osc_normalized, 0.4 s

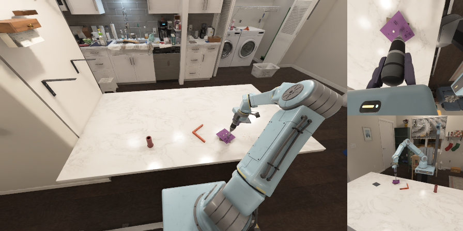R 497 -318 970, 0 -1 -100, -100 -3 1, 38. Base. Camera 21 175 1569, 71 -8 -70, -12 -99 0

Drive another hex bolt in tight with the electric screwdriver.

[0.000, 0.000, 0.000, 0.000, 0.000, 0.000, 0.23, 0.000, 0.000, 0.000]
